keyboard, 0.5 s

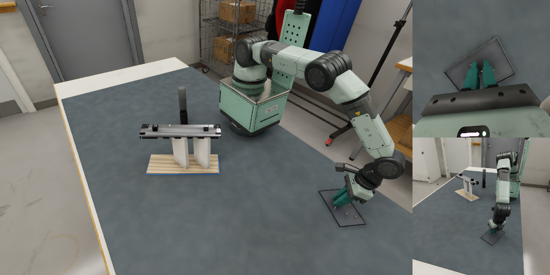R 482 699 474, -26 96 8, 27 -1 96, 13. Camera 1482, 0 65 76, 100 0 0

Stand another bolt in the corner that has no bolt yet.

> f5
